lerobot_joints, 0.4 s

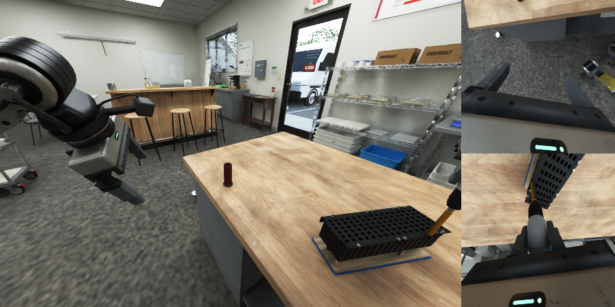R joints 130 62 -119 91 -94 83 -124, 516 -419 273, 36 -22 -91, 51 86 -1, 35. L joints 96 76 -58 135 -84 103 -1, 346 280 290, 42 0 -91, -78 -51 -36, 108. Torso joints 335. Base. Camera 128 23 479, 87 22 -45, 24 -97 0
{"right_j1.pos": 129.8, "right_j2.pos": 62.1, "right_j3.pos": -118.9, "right_j4.pos": 90.9, "right_j5.pos": -93.5, "right_j6.pos": 83.2, "right_j7.pos": -123.7, "right_grip.pos": 31, "left_j1.pos": 96.4, "left_j2.pos": 76.2, "left_j3.pos": -58.4, "left_j4.pos": 134.6, "left_j5.pos": -83.5, "left_j6.pos": 102.7, "left_j7.pos": -1.1, "left_grip.pos": 98, "t1.pos": 335.4, "forward.pos": 0.0, "left.pos": 0.0, "turn_left.pos": 0.0}

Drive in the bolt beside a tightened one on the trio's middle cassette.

{"right_j1.pos": 129.7, "right_j2.pos": 60.5, "right_j3.pos": -117.1, "right_j4.pos": 83.4, "right_j5.pos": -89.1, "right_j6.pos": 85.1, "right_j7.pos": -129.4, "right_grip.pos": 22, "left_j1.pos": 96.4, "left_j2.pos": 76.1, "left_j3.pos": -58.4, "left_j4.pos": 134.6, "left_j5.pos": -83.5, "left_j6.pos": 102.7, "left_j7.pos": -1.0, "left_grip.pos": 98, "t1.pos": 335.5, "forward.pos": 0.0, "left.pos": 0.0, "turn_left.pos": 0.0}
